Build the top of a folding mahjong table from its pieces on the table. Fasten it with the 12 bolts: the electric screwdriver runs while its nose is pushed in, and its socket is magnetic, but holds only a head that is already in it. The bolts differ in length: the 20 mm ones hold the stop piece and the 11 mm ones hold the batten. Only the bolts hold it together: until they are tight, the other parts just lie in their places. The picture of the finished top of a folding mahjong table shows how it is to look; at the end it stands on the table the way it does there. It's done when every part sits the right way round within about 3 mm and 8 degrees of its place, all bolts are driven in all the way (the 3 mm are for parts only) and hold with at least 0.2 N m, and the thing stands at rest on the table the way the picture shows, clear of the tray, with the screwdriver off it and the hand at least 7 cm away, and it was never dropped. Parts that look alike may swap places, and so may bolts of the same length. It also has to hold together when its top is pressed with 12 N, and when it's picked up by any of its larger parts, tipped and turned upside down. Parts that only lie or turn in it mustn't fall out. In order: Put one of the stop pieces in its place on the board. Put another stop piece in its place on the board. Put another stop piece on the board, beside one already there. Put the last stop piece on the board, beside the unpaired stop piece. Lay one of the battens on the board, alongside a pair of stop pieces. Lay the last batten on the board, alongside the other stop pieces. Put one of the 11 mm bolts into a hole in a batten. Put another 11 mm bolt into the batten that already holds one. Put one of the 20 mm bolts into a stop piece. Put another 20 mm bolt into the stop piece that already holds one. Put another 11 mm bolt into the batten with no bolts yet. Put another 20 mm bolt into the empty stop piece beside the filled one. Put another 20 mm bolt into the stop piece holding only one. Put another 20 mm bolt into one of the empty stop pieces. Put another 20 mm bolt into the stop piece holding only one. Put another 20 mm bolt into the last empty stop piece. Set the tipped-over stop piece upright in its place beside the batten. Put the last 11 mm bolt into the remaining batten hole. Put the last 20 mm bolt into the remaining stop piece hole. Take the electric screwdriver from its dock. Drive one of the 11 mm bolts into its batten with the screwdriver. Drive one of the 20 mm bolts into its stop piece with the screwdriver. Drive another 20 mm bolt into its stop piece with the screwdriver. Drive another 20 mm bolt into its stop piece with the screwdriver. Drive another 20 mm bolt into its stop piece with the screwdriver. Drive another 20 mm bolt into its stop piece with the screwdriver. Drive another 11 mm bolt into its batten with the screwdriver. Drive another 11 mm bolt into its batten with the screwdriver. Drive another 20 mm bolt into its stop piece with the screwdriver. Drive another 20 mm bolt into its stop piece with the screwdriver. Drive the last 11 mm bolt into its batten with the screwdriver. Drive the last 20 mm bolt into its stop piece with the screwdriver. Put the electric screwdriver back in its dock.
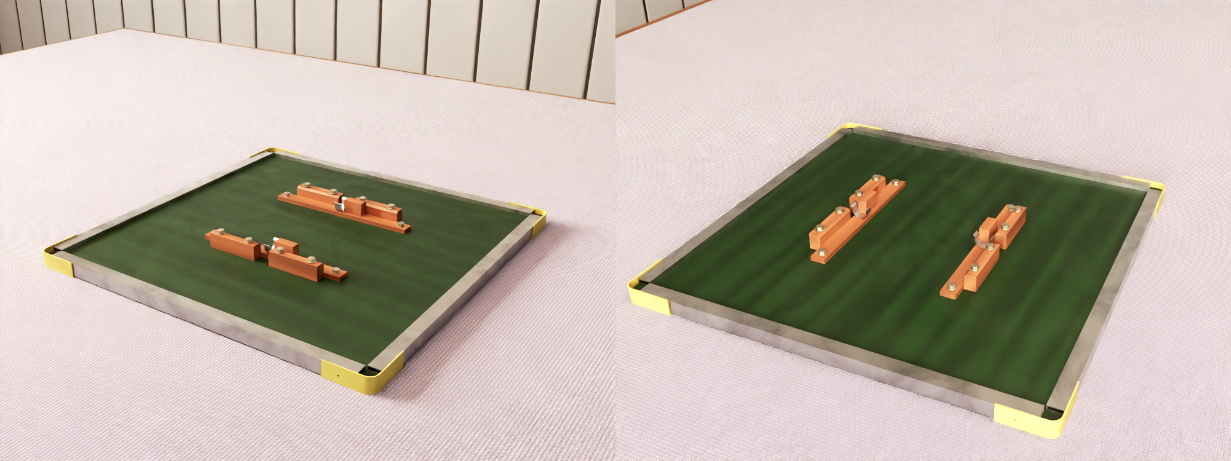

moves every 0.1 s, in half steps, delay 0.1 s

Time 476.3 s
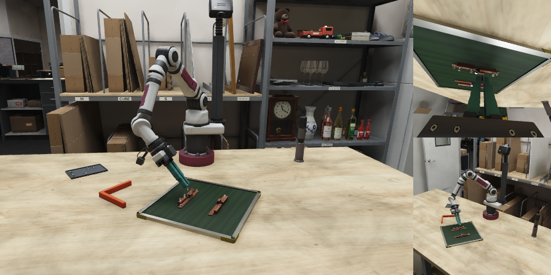C514 R486599469561578487522499598006

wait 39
R500504500
R503508501
R503510501
R502508499
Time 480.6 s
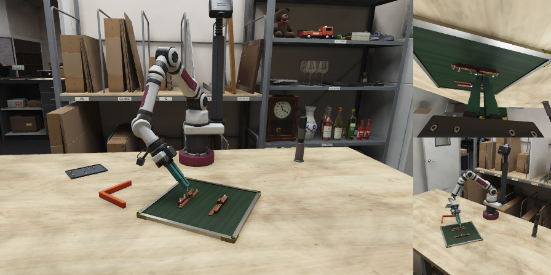C514 R486599470561578487522499598006

R499508498
R500506500
R500506500
hold
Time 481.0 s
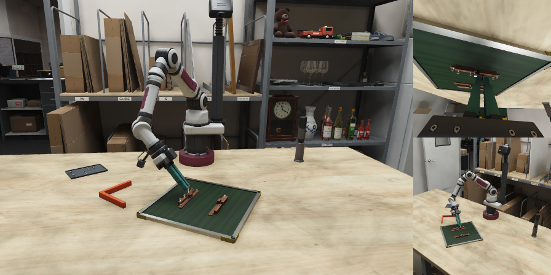C514 R486601469561578487522499598006

R500504500
R500504500
R500504500
hold
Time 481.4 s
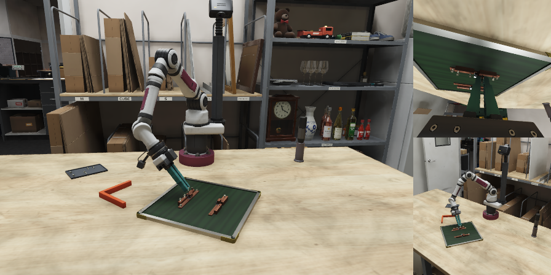C514 R486602469561578487522499598006

hold
hold
hold
hold
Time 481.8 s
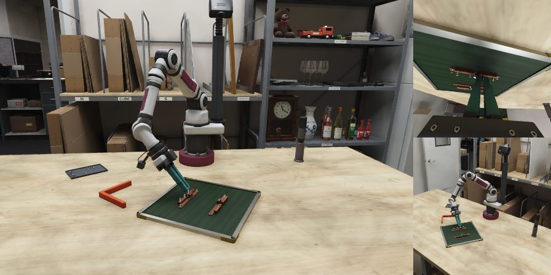C514 R486602469561578487522499598006

R500502500
R500506500
R500508500
R500508500
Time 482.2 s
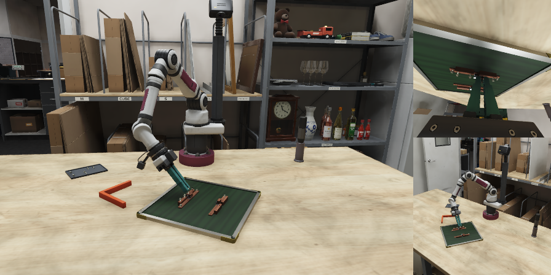C514 R486603470561578487522499598006

R500508500
R500508500
hold
hold
